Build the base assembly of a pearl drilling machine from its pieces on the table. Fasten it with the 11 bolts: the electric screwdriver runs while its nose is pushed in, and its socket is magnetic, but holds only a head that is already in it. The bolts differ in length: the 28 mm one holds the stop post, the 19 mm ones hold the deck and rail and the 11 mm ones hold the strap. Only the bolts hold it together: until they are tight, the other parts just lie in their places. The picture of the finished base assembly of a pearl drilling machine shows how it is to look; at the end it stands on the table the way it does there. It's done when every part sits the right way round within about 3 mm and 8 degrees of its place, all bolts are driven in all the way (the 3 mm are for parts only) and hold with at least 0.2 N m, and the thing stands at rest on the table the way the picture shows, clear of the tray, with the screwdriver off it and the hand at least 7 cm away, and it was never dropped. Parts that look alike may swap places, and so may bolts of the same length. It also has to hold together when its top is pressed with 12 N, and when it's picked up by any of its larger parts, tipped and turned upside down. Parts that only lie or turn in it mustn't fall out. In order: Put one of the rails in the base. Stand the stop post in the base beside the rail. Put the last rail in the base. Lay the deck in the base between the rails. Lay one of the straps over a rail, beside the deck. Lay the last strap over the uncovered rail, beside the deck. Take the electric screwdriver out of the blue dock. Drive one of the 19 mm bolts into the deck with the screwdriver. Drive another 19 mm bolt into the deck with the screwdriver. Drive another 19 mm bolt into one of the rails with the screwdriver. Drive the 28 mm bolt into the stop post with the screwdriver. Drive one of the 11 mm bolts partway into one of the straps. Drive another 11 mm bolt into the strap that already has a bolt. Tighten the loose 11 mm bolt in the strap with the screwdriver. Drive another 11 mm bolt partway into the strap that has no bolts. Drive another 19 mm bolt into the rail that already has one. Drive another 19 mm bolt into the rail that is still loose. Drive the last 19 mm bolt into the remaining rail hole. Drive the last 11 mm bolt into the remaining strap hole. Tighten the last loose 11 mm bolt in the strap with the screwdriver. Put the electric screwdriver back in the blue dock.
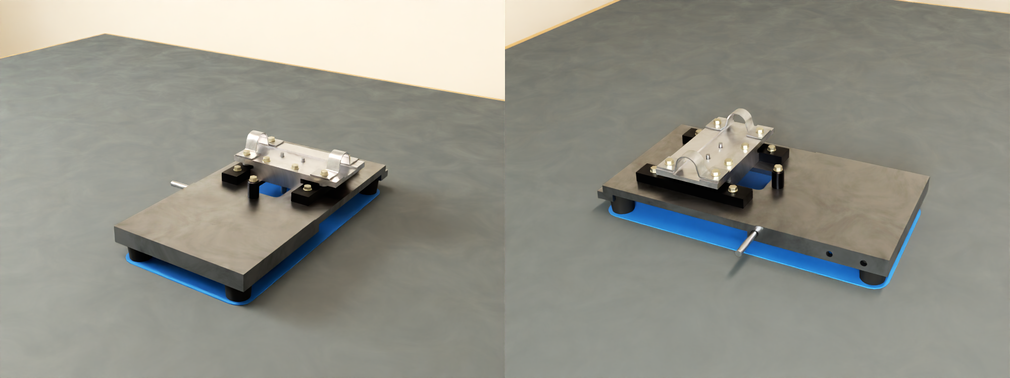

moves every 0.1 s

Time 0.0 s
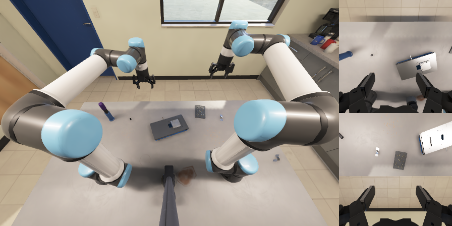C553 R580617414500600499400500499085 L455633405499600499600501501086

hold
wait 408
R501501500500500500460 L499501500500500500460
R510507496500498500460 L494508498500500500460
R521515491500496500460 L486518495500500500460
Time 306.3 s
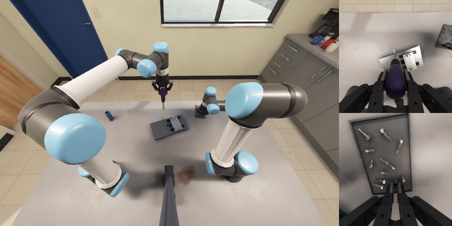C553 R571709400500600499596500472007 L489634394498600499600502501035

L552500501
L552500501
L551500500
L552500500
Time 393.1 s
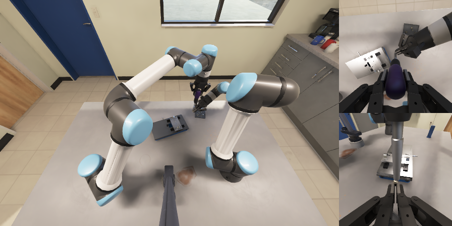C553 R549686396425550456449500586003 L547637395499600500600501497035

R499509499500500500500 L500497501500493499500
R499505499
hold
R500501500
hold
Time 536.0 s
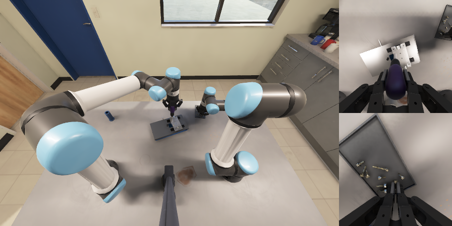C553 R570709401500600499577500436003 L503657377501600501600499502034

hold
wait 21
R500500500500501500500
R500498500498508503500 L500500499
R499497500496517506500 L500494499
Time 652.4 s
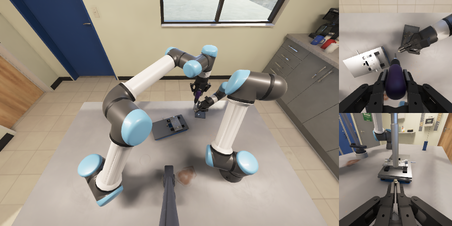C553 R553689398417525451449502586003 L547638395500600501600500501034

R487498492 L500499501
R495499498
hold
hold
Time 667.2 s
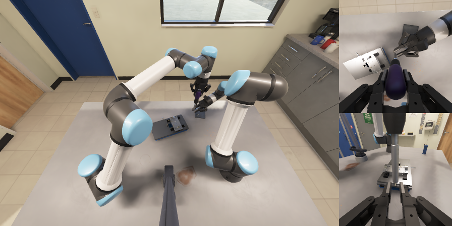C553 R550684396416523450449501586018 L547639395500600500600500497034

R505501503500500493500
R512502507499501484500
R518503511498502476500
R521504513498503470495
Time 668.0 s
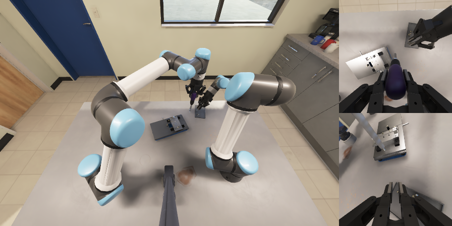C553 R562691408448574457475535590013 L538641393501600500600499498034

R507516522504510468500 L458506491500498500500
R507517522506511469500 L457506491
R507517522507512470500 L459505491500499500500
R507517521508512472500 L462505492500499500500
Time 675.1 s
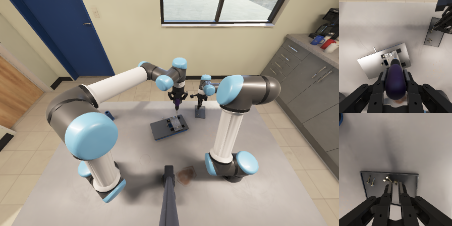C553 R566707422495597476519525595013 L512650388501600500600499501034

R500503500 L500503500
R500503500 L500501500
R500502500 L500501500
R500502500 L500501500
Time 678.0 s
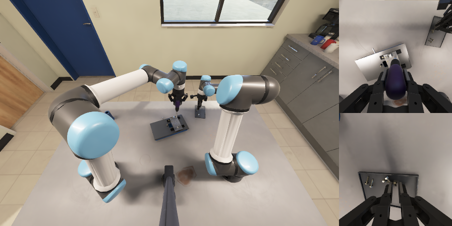C553 R566708422495597476519524595011 L512654388501600500600499501034

R500500500500500500497 L499499500
L499500499
L500500499
L501500499
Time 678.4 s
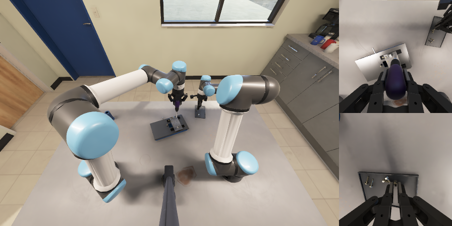C553 R566708422495597476519524595009 L512654388502600500600498501034

R500500500500500500497
R500500500500500500506
L500500500
L500501501
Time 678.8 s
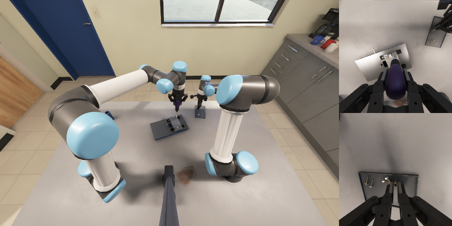C553 R566708422495597476519524595008 L512654388501600501600499501034

L500503501
L500505500
L500506500
L499505500
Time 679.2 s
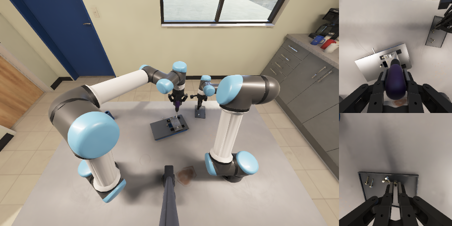C553 R566708422495597476519524595008 L512655388501600500600499501034

hold
L500504500
hold
hold
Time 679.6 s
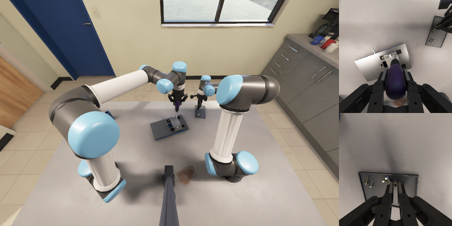C553 R566708422495597476519524595008 L512655388501600500600499501034

hold
hold
hold
hold
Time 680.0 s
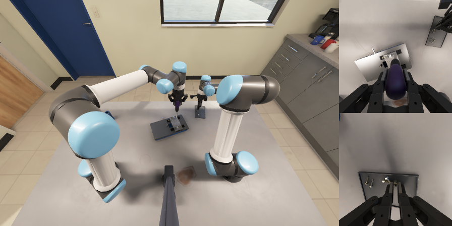C553 R566708422495597476519524595008 L512655388501600500600499501034

hold
hold
hold
hold
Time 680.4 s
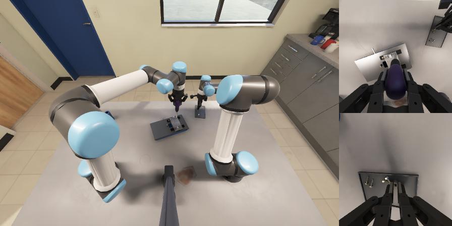C553 R566708422495597476519524595008 L512655388501600500600499501034

hold
hold
hold
hold
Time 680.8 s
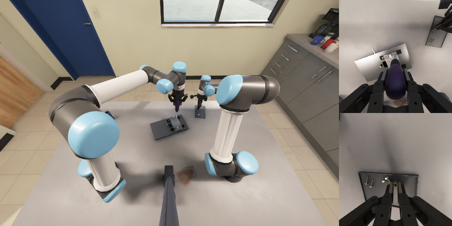C553 R566708422495597476519524595008 L512655388501600500600499501034

hold
hold
hold
R503498503 L500504500
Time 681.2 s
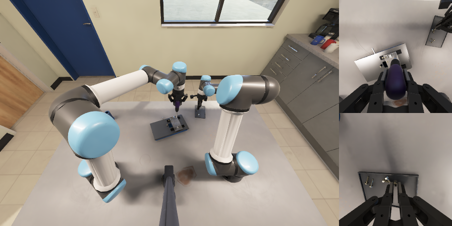C553 R566708422495597476519524595008 L512655388501600500600499501034

R505498505 L500505499
R505500505
R504502504
hold
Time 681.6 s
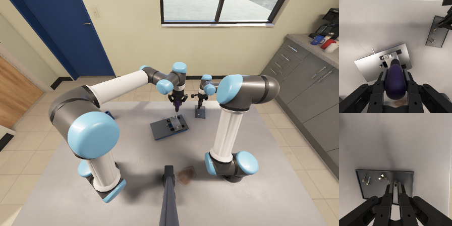C553 R568708424495597476519524595008 L512656388501600501600499501034

L500504500
hold
R500500500500500500514
R500500500500500500506
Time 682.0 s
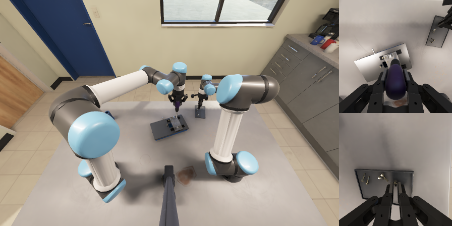C553 R569708424495597476519524595011 L512656388501600500600499501034

L500504500
hold
hold
hold
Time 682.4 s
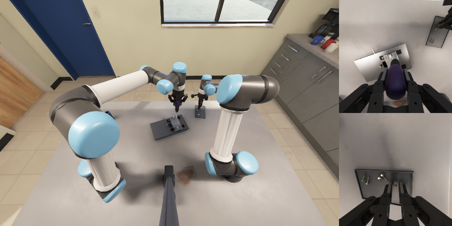C553 R569708424495597476519524595015 L512656388501600500600499502034

R500499500
R500495500501500500500
R501491500504500499500 L499504500
R502494499510500498500
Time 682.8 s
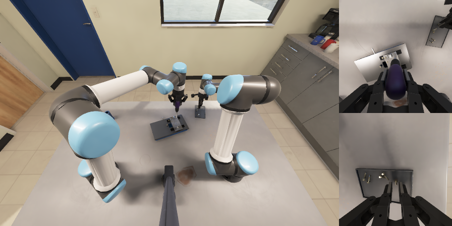C553 R569706424496598479519522596015 L512656388501600500600499501034

R502498498514500497500
R502500498514500497500
R501499499511500498500 L500504500
R501500499506500499500
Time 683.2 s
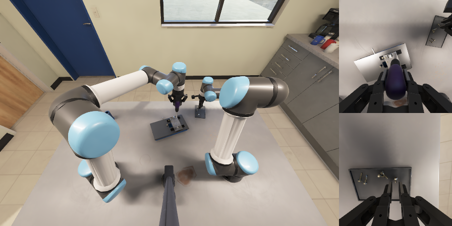C553 R569705423499600498520503598015 L512656388502600500600498501034

hold
hold
hold
hold
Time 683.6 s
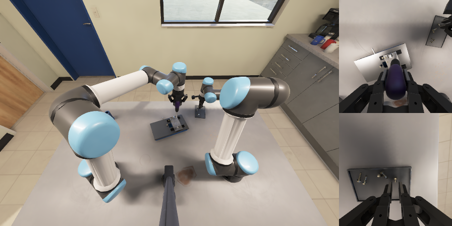C553 R570705423500600499520501598015 L512656388502600500600498501034

hold
hold
hold
hold
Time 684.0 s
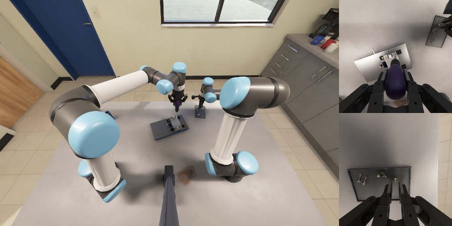C553 R570706423500600499520501598015 L512656388502600500600498501034

hold
hold
hold
hold
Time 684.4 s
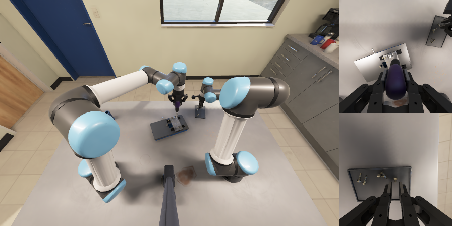C553 R570706423500600499520501598015 L512656388502600500600498501034

hold
hold
hold
hold
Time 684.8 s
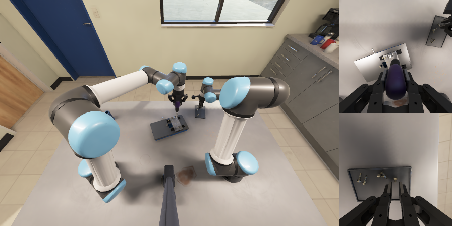C553 R570706423500600499520501598015 L512656388502600500600498501034

hold
hold
hold
hold
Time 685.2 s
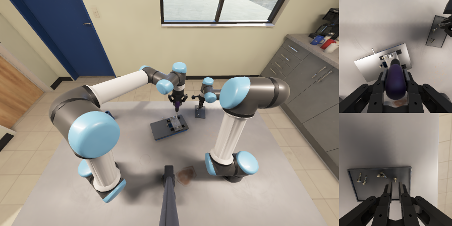C553 R570706423500600499520501598015 L512656388502600500600498501034

hold
hold
hold
hold
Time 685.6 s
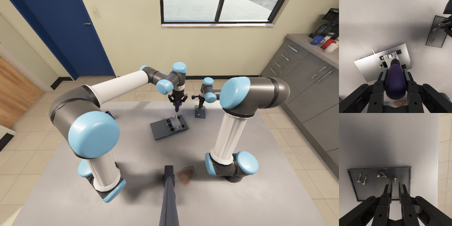C553 R570706423500600499520501598015 L512656388502600500600498501034

hold
hold
hold
hold
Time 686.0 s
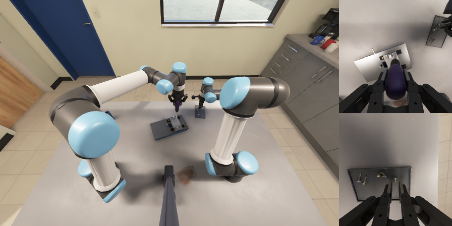C553 R570706423500600499520501598015 L512656388502600500600498501034

hold
hold
hold
R500500500500501500494
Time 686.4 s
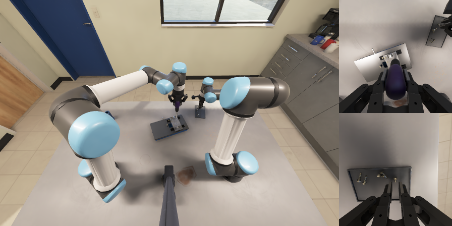C553 R570706423500600499520501598015 L512656388502600500600498501034

R500503500 L500499499
R500507500500501500500 L500494499
R500507500 L500487499
R500504500 L497480499
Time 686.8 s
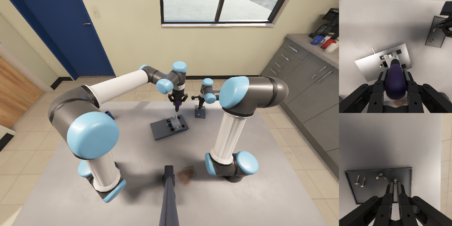C553 R570708423500600499521501598007 L512654388501600500600499501034

R500502500 L486481495
R500502500 L475488491
R500502500 L474493490
R500502500 L479497492
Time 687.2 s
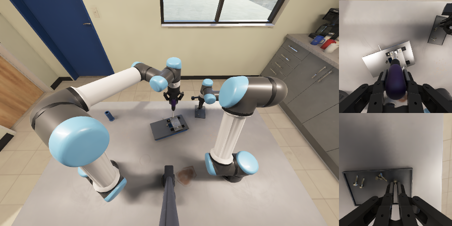C553 R570709423500600499521501598007 L503648385502600501600498501034

R500502500 L488499496
hold
L500499500
hold
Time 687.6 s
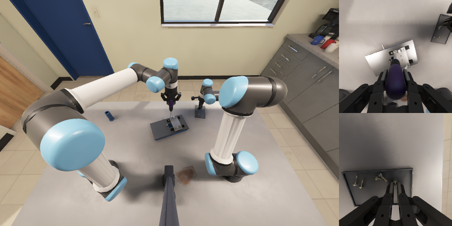C553 R570709423500600499521501598007 L500648383501600500600498501034

hold
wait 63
L500501500
R500501500 L499505500
R500500499 L498508500
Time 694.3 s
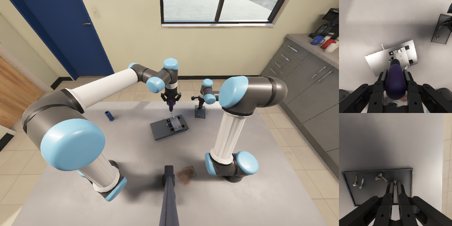C553 R570709423500600499521501598007 L500649383501600500600499501034

L499509500
R500500500 L500509500
L500506500
R500500500500501500493 L499502500
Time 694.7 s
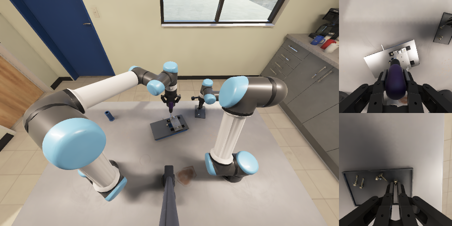C553 R570709423500600499521501598007 L500653383501600500600499501034

L500501500
L500501500
L500501500
L500501500
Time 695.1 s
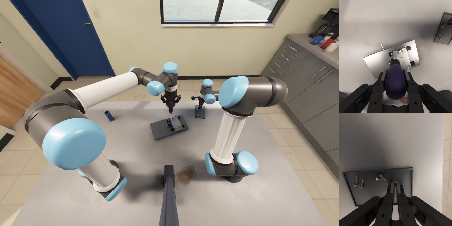C553 R570709423500600499522501598003 L500654384502600500600498501034

L500501500
L500502500
L500503500
L500504500
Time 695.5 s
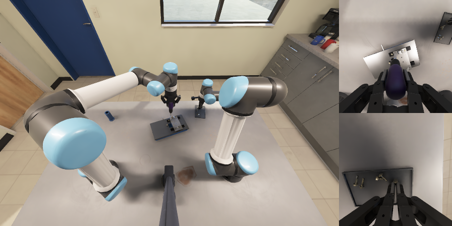C553 R570709423500600499522501598003 L500654384502600500600498501034

L500505500
L500505500
L500506500
L500506500
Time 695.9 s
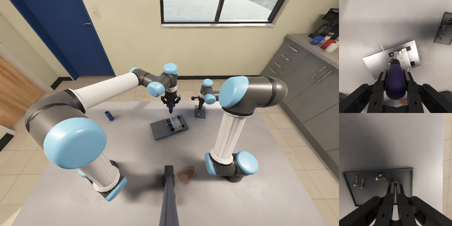C553 R570709423500600499522501598003 L500655384502600500600498501034

hold
hold
hold
hold
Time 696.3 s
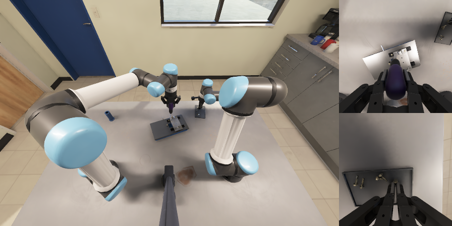C553 R570709423500600499522501598003 L500655384501600500600499501034

hold
hold
hold
hold
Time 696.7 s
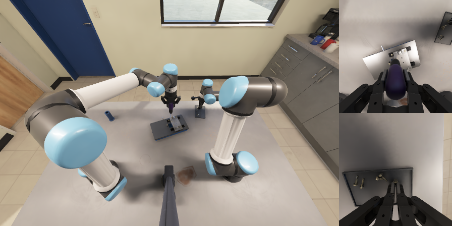C553 R570709423500600499522501598003 L500656384501600500600499501034

hold
hold
hold
hold
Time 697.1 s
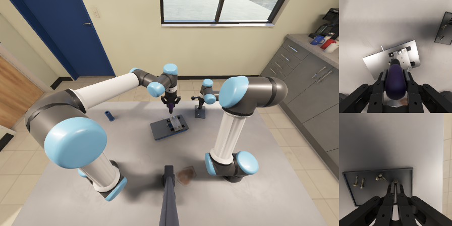C553 R570709423500600499522501598003 L500656384501600500600499501034

hold
hold
hold
hold
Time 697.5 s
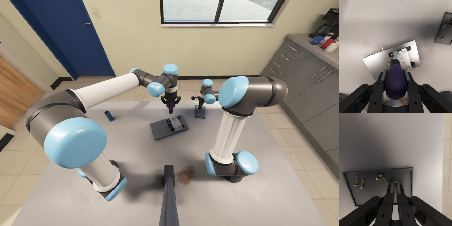C553 R570709423500600499522501598003 L500656384501600500600499501034

hold
hold
hold
hold
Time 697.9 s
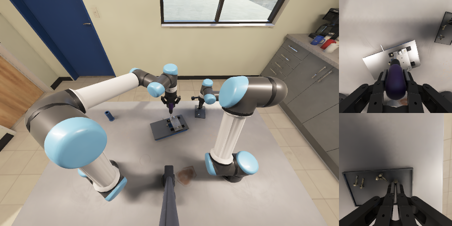C553 R570709423500600499522501598003 L500656384501600500600499501034

hold
hold
hold
hold
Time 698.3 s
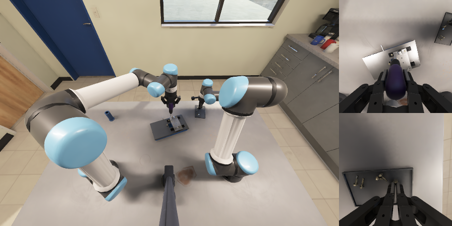C553 R570709423500600499522501598003 L500656384501600500600499502034

hold
hold
R500498500499498502500
R499492500496494509500 L500504499
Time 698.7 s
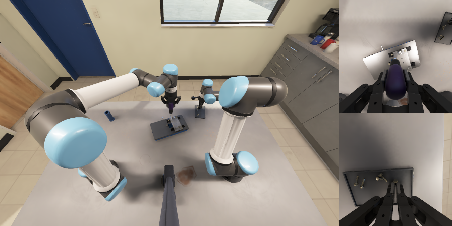C553 R570709423499600499521502598003 L500656384501600500600499501034

R498487499492490516500
R497484496489487522500
R496484491489485526500 L500504500
R495485486490485529500
